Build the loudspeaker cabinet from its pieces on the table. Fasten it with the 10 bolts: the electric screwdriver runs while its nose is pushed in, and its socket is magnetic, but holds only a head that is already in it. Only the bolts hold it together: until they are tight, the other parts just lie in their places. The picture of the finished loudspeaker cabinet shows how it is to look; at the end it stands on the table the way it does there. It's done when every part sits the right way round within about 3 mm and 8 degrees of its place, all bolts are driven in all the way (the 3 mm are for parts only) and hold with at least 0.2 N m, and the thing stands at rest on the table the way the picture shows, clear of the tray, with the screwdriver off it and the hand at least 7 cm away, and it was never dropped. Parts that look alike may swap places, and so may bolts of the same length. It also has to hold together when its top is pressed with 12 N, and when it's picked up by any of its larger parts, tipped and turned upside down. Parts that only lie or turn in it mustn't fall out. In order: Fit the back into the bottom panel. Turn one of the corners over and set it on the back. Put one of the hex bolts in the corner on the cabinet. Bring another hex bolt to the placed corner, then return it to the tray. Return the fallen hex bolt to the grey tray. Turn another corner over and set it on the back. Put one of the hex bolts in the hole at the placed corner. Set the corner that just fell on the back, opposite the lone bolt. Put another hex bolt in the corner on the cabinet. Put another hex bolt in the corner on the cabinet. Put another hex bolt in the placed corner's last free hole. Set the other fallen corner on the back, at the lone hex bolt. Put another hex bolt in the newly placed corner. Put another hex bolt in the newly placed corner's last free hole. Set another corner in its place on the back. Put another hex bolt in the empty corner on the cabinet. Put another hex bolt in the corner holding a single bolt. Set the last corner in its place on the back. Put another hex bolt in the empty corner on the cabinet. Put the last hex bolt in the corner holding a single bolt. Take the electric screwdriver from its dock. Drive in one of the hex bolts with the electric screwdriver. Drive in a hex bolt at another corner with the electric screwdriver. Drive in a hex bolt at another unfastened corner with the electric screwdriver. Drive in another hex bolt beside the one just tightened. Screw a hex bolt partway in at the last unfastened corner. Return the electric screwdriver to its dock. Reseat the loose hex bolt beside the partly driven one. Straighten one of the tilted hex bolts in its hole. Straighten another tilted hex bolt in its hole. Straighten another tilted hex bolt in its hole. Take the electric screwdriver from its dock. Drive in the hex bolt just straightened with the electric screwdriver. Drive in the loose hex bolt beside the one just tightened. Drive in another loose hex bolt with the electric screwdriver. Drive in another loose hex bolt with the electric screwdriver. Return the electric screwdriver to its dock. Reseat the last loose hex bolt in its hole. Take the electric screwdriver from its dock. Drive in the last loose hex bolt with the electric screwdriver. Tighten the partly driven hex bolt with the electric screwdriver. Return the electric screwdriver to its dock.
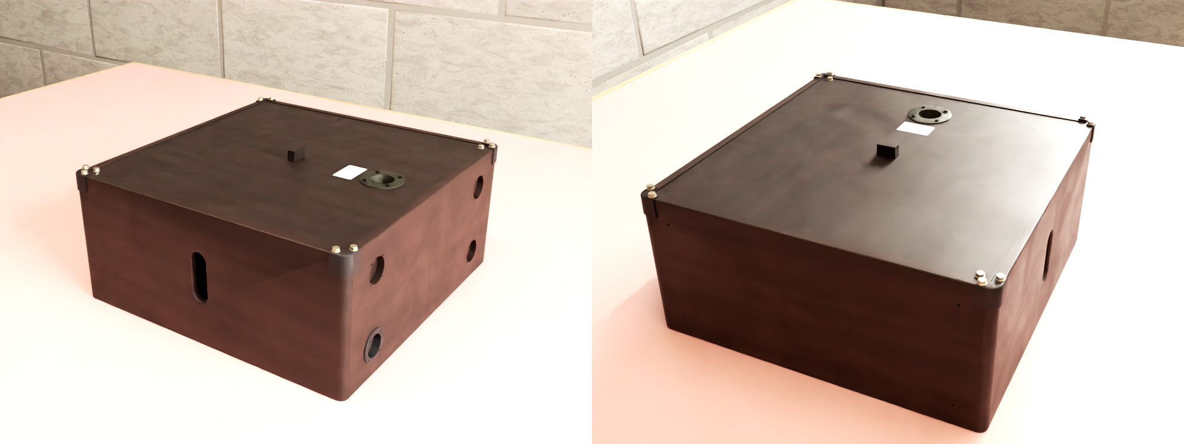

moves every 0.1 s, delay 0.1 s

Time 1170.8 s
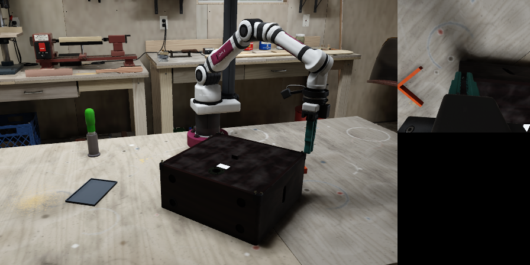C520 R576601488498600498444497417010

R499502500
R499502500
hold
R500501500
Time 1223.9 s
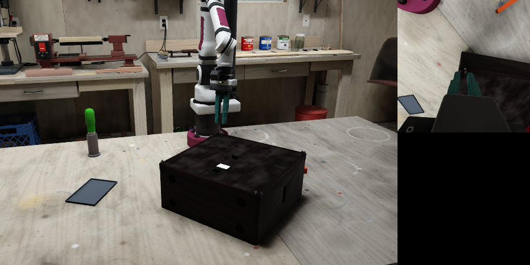C520 R514594533494599488585499447014

R475502486494536500505
R472504486493537500500
R470504487492538500506
R468504488491538501500
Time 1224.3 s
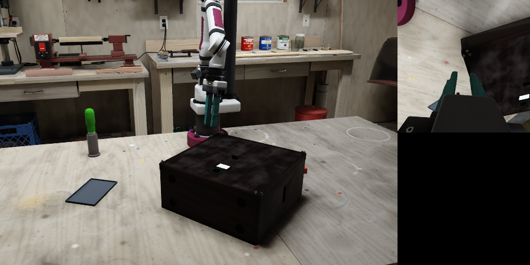C520 R504595527488598484549492413025

R467504491491538501506
R466504493491538500500
R465504495491537501506
R465504496490537501500
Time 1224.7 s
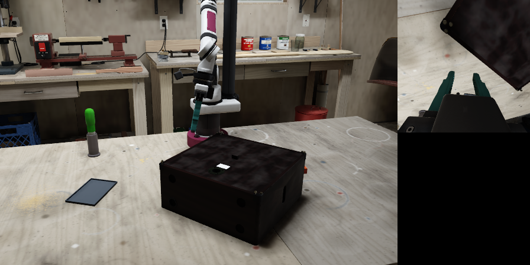C520 R490597523479596482494480402037

R465504497489537501504
R464503499489538501500
R463503500489538501500
R463504502489537502500
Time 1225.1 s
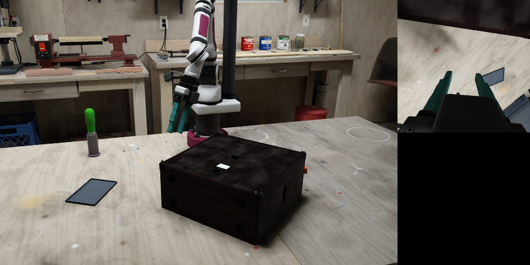C520 R475598521469593482444467424047

R462504504488537502500
R460505507487537503500
R460505510487537503500
R462504511487536503500
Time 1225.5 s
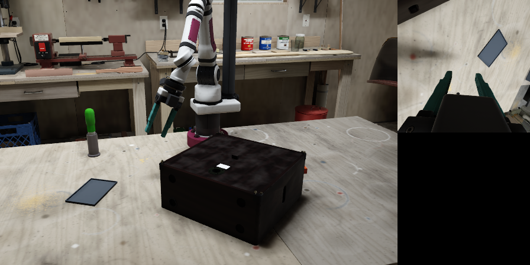C520 R458601523459590486415457471047

R463504512486536504500
R463504513486536505500
R462504516486536505500
R462503520485536505500
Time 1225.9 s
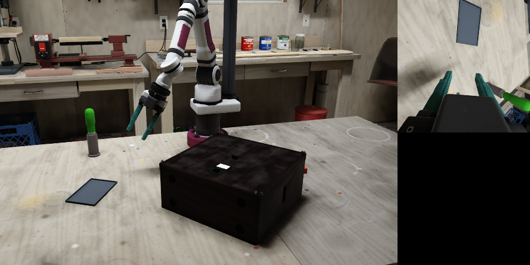C520 R442603528450586493416453528047

R463503522485535506500
R464504524484535507500
R465504527484535508500
R466503529485534509500
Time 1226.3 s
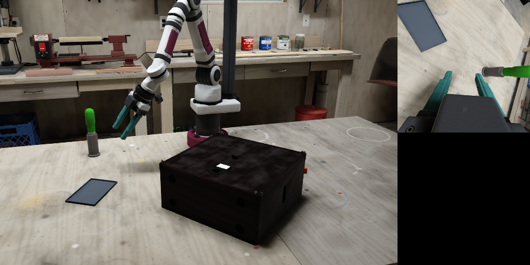C520 R425604537442582503447461575047

R466503531484534509500
R467503534484534510500
R470503534485533511500
R474503532486530511500
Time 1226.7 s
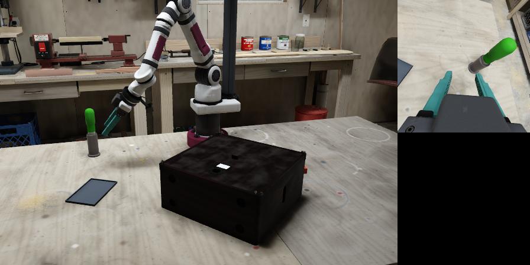C520 R411606551437576515497478598047

R480502527488524509500
R486502519492517507500
R492501511495511504500
R497500505
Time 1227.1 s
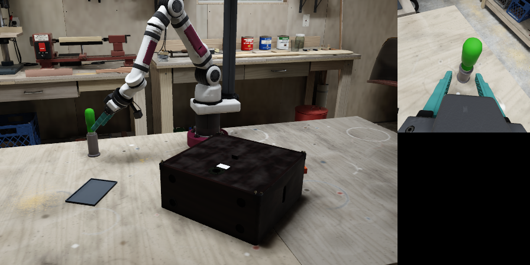C520 R401607562435572525534498594047

R499500501500501501500
hold
hold
hold
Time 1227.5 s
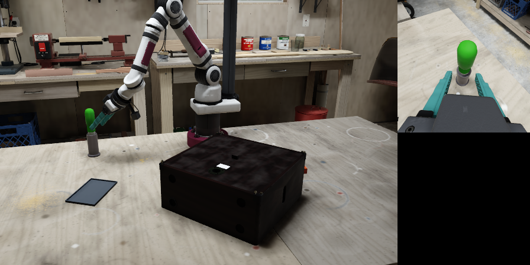C520 R400607563435571527538500592047

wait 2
R498502501
R494505503
R489507504
R485509505
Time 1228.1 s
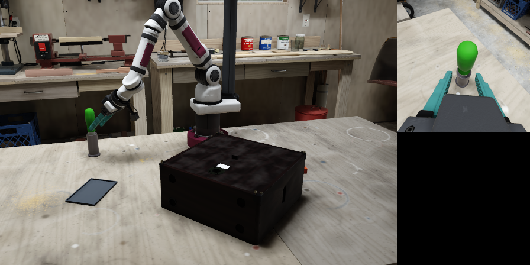C520 R399609564435571527538500592047

R485508505
R489507505
R492505504
R496503502
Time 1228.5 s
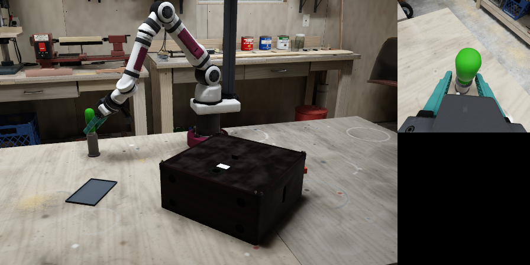C520 R393612566435571527538500592047

hold
R499500500
hold
R500500500
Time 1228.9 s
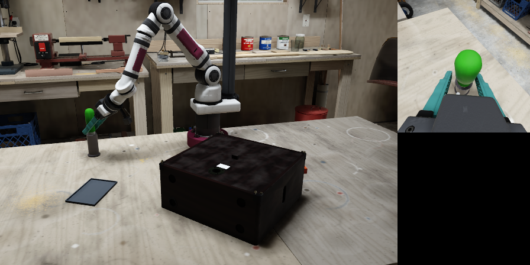C520 R392612567435571527538500592047

hold
hold
hold
R500499501
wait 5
R500500500500500500460
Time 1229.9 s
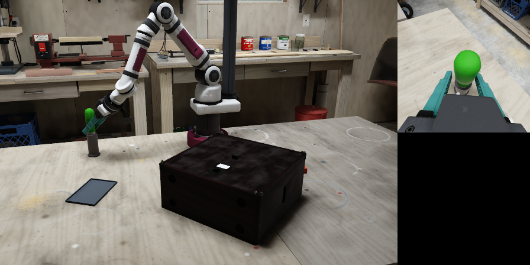C520 R392612567435571527538500592047

R500500500500500500460
R500500500500500500460
R500500500500500500468
hold
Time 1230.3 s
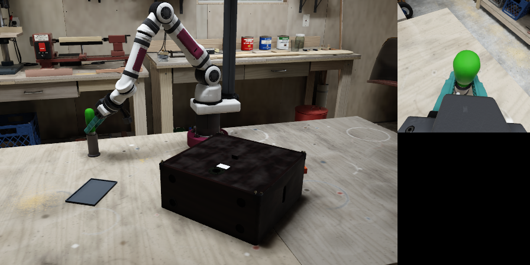C520 R392612567435571527538499592029

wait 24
R500499500
R500497500
R500492500
R500488501
R501483500
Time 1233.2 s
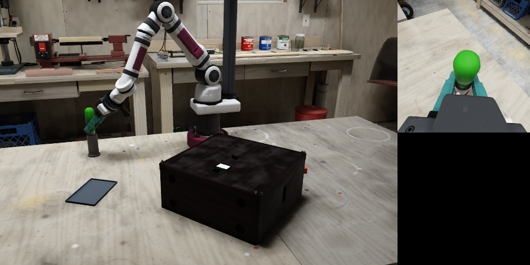C520 R392611567435571527538500592029

R501478499
R500473499
R500468500
R500466501
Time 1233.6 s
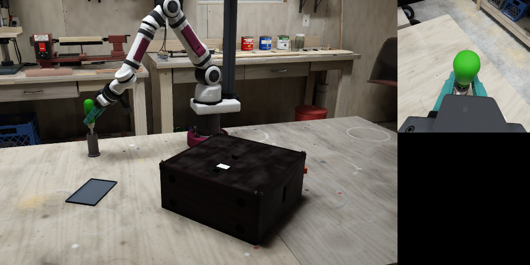C520 R392602567435571527538500593029

R499465500
R502467493497501499500
R508471484493503498500
R518478474488505496500
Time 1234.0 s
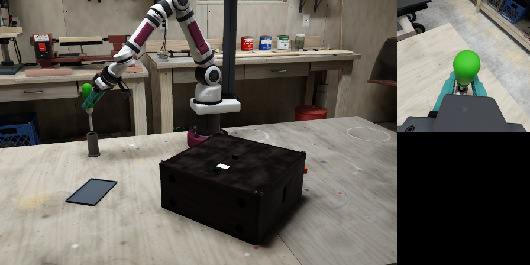C520 R393587566436572526538501592029

R527486466483507494500
R534492461481509491500
R539495458480511489500
R542496459481513488500
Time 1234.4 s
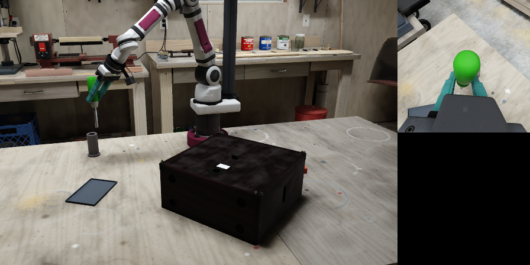C520 R404580552445582515549517586029

R544496461483514486500
R546497466486514485500
R547499470488515484500
R549499473490517483500
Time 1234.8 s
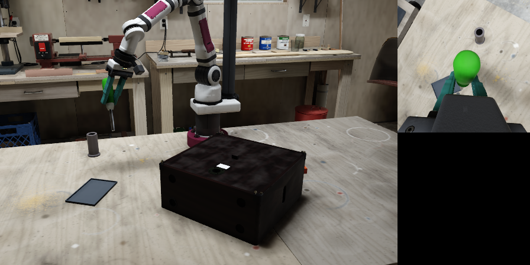C520 R423578536463593503569525568029

R551498475493518483500
R553497477497518483500
R554496481499519482500
R555495486503520482500
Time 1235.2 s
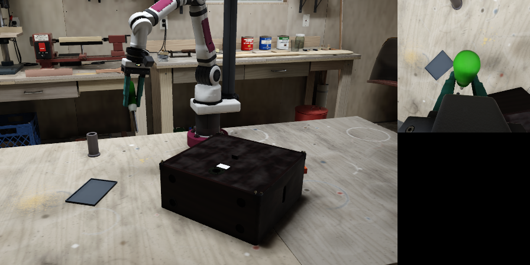C520 R445577525486599499588513546029

R556495490506520483500
R557497495510520485500
R557498500513520486500
R556497504517521488500
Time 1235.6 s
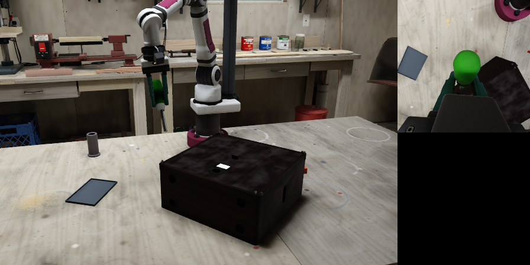C520 R469575521510599508598488518029

R555496506520521490500
R554496512523520493500
R552497519526519496500
R549498522529518500500
